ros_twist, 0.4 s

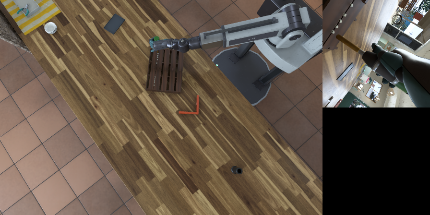R 624 -498 177, -6 -97 -25, 99 -3 -14, 0, tips 65 96 78, 21 46 89, 5 36 83, -11 36 79, -28 42 75. Base. Camera 1005 122 1434, -11 -17 -98, -79 61 -2

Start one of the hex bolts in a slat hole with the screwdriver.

twist: {linear: {x: 0.000, y: 0.001, z: -0.008}, angular: {x: 0.00, y: 0.00, z: 0.00}}
gripper: {position: 0.000}
thumb: {thumb_x: 0.000, thumb_y: 0.000, thumb_z: 0.000}
index: {index_x: 0.000, index_y: 0.000, index_z: 0.000}
middle: {middle_x: 0.000, middle_y: 0.000, middle_z: 0.000}
ring: {ring_x: 0.000, ring_y: 0.000, ring_z: 0.000}
little: {little_x: 0.000, little_y: 0.000, little_z: 0.000}
cmd_vel: {linear: {x: 0.000, y: 0.000}, angular: {z: 0.000}}
